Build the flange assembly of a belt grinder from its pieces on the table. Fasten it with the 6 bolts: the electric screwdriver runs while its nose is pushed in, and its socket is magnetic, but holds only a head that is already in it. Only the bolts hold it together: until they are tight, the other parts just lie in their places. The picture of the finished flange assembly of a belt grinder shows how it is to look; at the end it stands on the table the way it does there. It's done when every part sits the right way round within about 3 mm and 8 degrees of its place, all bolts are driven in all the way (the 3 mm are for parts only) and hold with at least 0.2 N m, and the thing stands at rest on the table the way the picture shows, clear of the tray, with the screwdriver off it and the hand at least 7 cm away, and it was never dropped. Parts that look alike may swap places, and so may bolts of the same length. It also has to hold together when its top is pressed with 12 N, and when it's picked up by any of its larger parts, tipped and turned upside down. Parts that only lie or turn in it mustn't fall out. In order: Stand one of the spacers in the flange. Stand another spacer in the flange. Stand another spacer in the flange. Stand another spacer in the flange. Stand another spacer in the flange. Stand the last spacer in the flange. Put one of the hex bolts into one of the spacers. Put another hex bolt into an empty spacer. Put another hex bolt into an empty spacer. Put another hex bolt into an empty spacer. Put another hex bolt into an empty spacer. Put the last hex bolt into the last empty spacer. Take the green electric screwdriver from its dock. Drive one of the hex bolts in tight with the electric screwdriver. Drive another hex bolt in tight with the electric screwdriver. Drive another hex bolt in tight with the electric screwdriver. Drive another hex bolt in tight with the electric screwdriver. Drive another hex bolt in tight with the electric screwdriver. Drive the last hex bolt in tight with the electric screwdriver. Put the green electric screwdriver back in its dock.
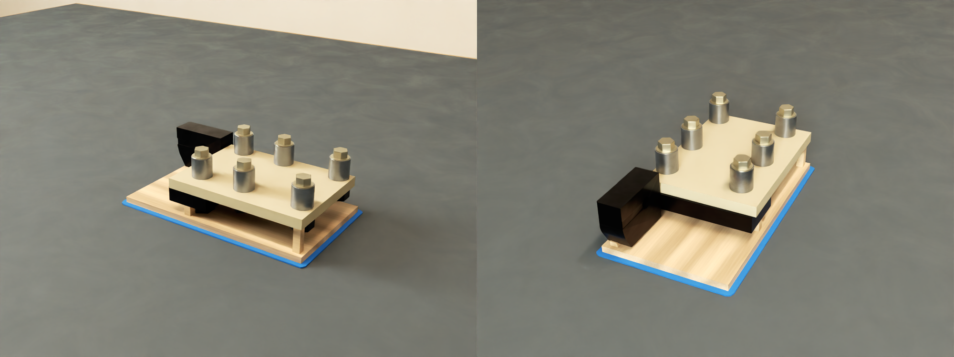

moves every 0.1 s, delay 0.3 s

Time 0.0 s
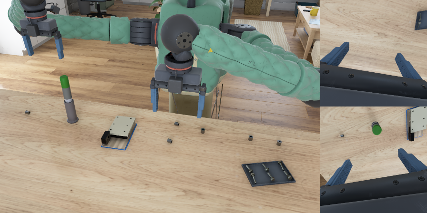C533 R398602485500600500597500475110e344602584 L512608407500600502597500477110e622607442

R501498501 L501499501
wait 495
B500499500
B500493500
L501498501 B500482500
B500470500
B500460501
B500453501
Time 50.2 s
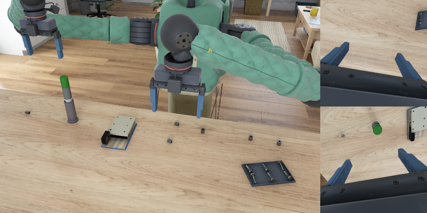C533 R397601485500600500597500475110e343602585 L511608407500600502597500477110e621607442

B500451500
B500452500
B500457500
B500466500
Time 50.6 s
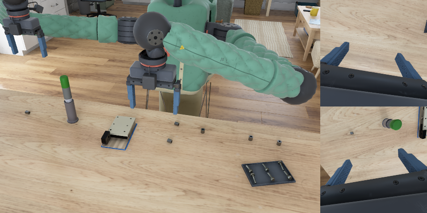C533 R380602489500600500597500475110e328602588 L494608411500600502597500477110e606606446

B500478499
hold
hold
hold
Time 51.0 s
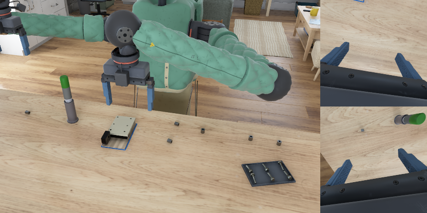C533 R364602493500600500597500475110e311602592 L478608415501600502597500478110e590607450

R500499501
hold
hold
hold
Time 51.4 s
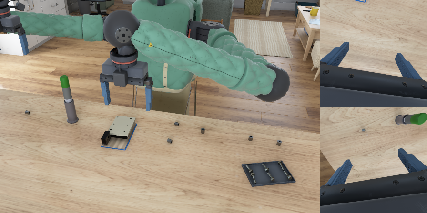C533 R364601493500600500597500475110e309601592 L478608415500600502597500477110e588607451

hold
hold
hold
hold
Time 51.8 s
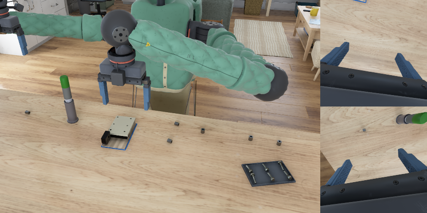C533 R363602494500600500597500475110e309602593 L477608416501600502597500477110e587606450

R501499501 L501499501
hold
hold
hold
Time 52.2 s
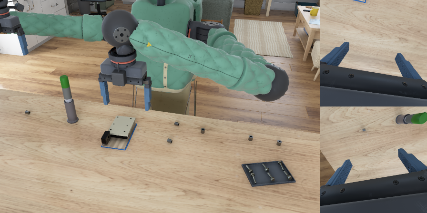C533 R363602493500600500597500475110e309602593 L477608415500600502597500477110e587606450

Re500497498
hold
Re500495499 Le498497499
hold
Re499493499
hold
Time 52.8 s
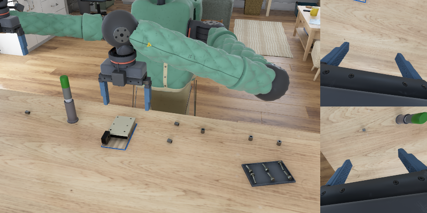C533 R363602493500600500597500475110e309601593 L478608415500600502597500477110e588606450

Re499491500
Re499492500
R501498501e499489501
Re499491501
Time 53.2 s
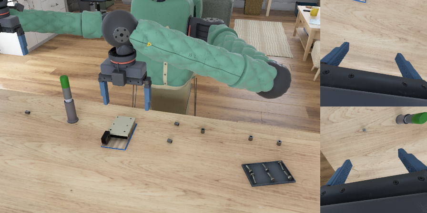C533 R363601493500600500597500475110e308598595 L477608415500600502597500477110e589603450

Re499490500
Re500488500 L501499501
Re500488500
Re500488500
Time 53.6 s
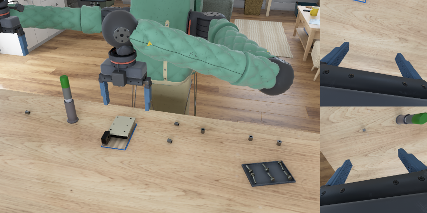C533 R363602494500600500597500475110e308594597 L478608415500600502597500477110e590601451

Re500486500
Re499486501 Le498494500
Re499485500 Le499493500
Re499483500 Le499491500
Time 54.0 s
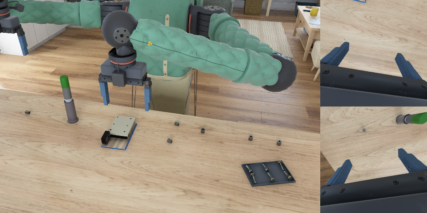C533 R363602493500600500597500475110e307589599 L478608415500600502597500477110e591597451

Re499484500 Le499492500
Re500484499 Le499491500
Re500483499 Le499491501
Re500482499 Le498490501
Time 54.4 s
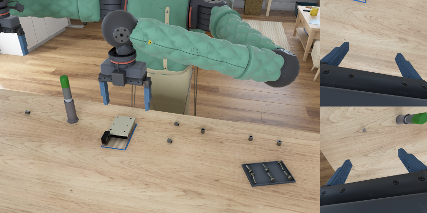C533 R363602494500600500597500475110e307582601 L477608416500600502597500477110e593594451

Re500481499 Le498489501
R501499501e500482499 Le498490501
Re500481498 Le498490501
Re500481498 Le497489501
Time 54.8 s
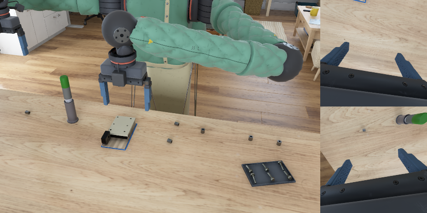C533 R363602493500600500597500475110e307575603 L477608415500600502597500477110e594589452

Re500481497 Le497489502
Re500481497 Le497489502
Re500481496 Le497489502
Re500482496 Le497489502
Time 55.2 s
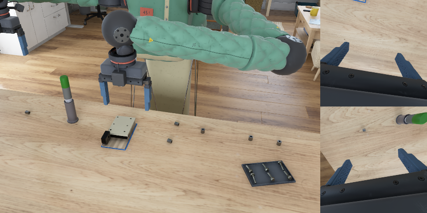C533 R363602494500600500597500475110e307567605 L478608416500600502597500477110e596584452

Re500481496 Le496489502
Re500482495 Le496490502
Re500482495 Le496489503
Re500482494 Le496489503
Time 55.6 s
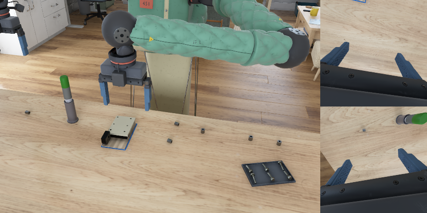C533 R363602493500600500597500475110e307558606 L478608416500600502597500477110e597578453

Re500482494 Le496489503
Re500483494 Le495490503
Re500484493 Le495491503
Re500484493 Le495490503
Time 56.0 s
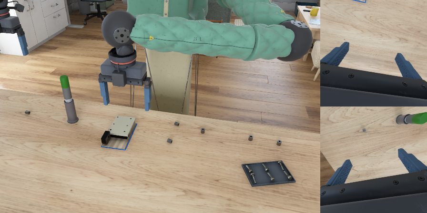C533 R363602494500600500597500475110e307551607 L477608416500600502597500477110e597573454

Re500485493 Le495490502
Re500486492 Le495491502
Re500487492 Le494491502
R502497501e500488492
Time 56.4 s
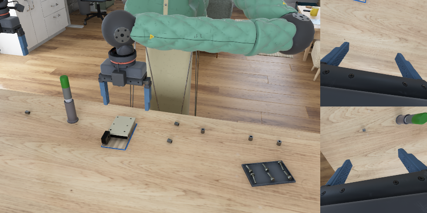C533 R363602494500600500597500475110e307543607 L477608415500600502597500477110e598568455

Re500488492 Le494493501
Re500489492
Re501488492 L501495500e494489501
Re501492492
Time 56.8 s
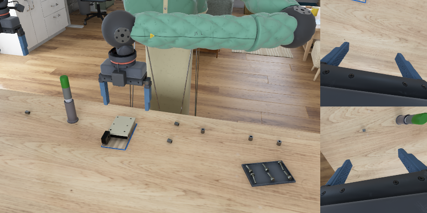C533 R363602494500600500597500475110e307537607 L477608416500600502597500477110e598564456

Re501491492
hold
Re500494492
hold
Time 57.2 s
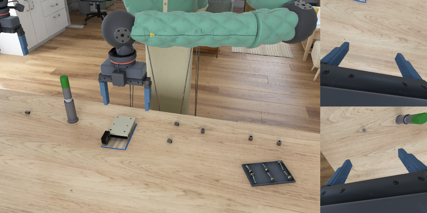C533 R363602493500600500597500475110e307532606 L477608415500600502597500477110e598560457

Re500494492
hold
R501497501 L502497501e493497500
hold
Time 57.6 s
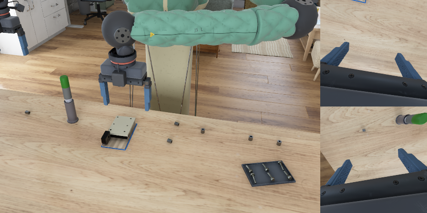C533 R363602494500600500597500475110e307529606 L477608416500600502597500477110e598558457

hold
hold
hold
hold
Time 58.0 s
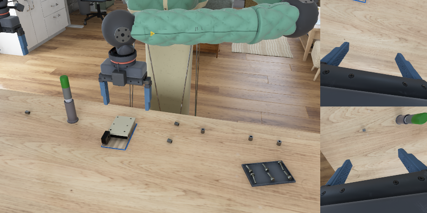C533 R363602494500600500597500475110e307526605 L478608415500600502597500477110e598556458

hold
hold
hold
hold
hold
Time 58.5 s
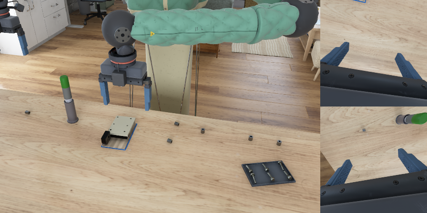C533 R363602494500600500597500475110e307526605 L478608416500600502597500477110e598557458

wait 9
R501499501500501500460
R501502502500503500460
R500508503500507500460
R499514503500512500460
R498519504500515500460
R497522505500518500477
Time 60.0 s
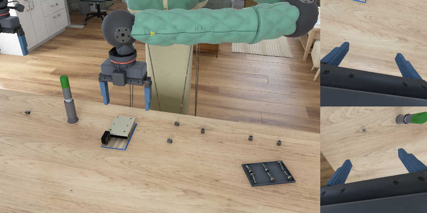C533 R363602494500600500596500473109e307526606 L478608416500600502597500477110e598557458

R497524506500519501500
R498524506500519501500
R499525507500519500500
R498525507499519500500
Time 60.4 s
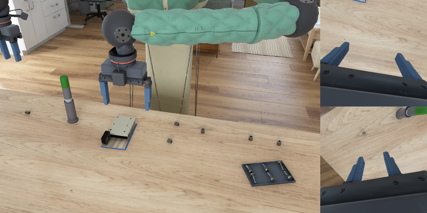C533 R362611495500600500589500454046e307528606 L478608416500600502597500477110e598557458

R497526507499520500500
R497525506500520500500
R498523505500519500500
R498523505500518501500
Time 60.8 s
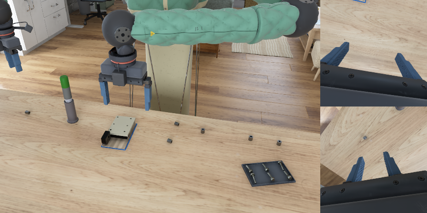C533 R361622498500600500573500432046e307531607 L478608416500600502597500477110e598557458

R497524505500519501500
R497523505500519500500
R498524505499519500500
R498525507500519500500
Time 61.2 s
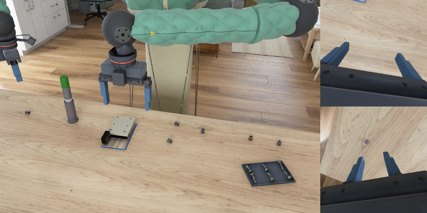C533 R359633500500600500551500414046e307534607 L478608416500600502597500477110e598557458

R499525507500519500500
R499524506500519500500
R498524506499519500500e502508490
R497524506500519501500
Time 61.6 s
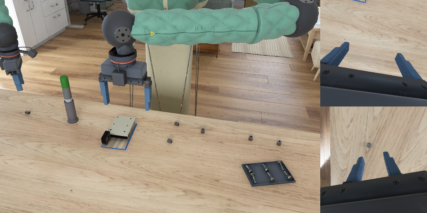C533 R358644502500600500525500403046e308537606 L478608416500600502597500477110e598557458

R497523505500519501500
R498524505500519500500 L501499501
R497521505499517500500
R498516505499514500500
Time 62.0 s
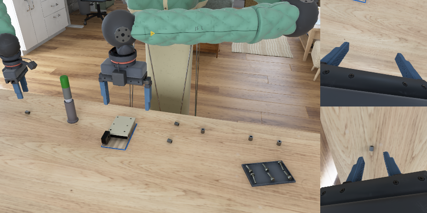C533 R356654505500600500498500400046e308539605 L478608415500600502597500477110e598556458

R499510504500510500500
R500505502500506500500
R501502501500503500500
hold
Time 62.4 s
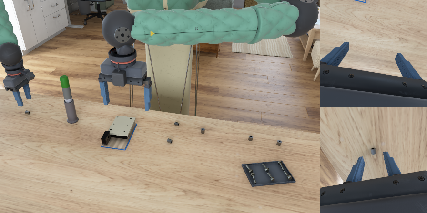C533 R355664506500600500473500404046e309543604 L478608415500600502597500477110e598556458

hold
hold
hold
hold
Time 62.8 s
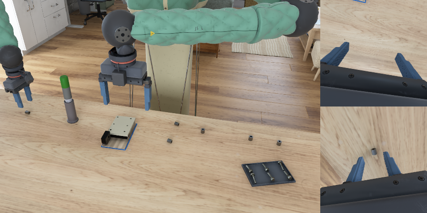C533 R355666507500600500468500405046e309544604 L478608416500600502597500477110e598556458

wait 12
R501499501499500499493
R500499500499500497500
R500500501498500493493
R500502501496501488492
R500503502494501484500
R501503501493500482500
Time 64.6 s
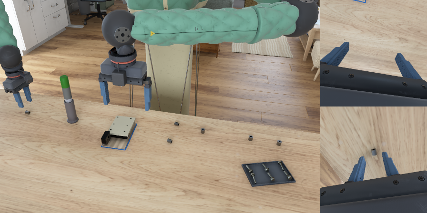C533 R355666507504600499468501405039e309543604 L478608416500600502597500477110e598556458

R501504501493500482500
R500505501493500481500
R500504501493501481500
R500503501493501482500
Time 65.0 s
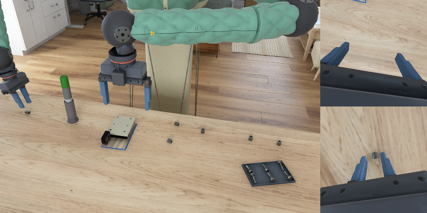C533 R355668507526596492468501405032e308542609 L478608416500600502597500477110e598556458

R501504502494500482500
R500504501493500481500
R501505500493501481500
R501506500494501484500
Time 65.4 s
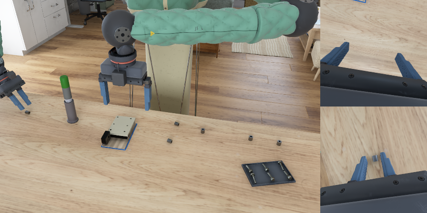C533 R354671507550585483467501406032e309544613 L478608415500600502597500477110e598556458

R501506500495500488500
R501506501497500493500
R502506500499500496500e503511488
R502505500
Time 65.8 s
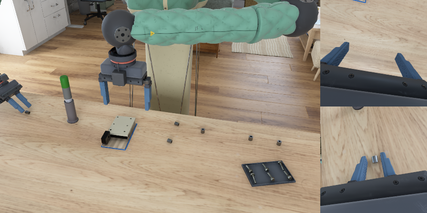C533 R354674507569569477467501406032e310549614 L478608416500600502597500477110e598556458

R501502500
R501501502
hold
R501499501500500501493
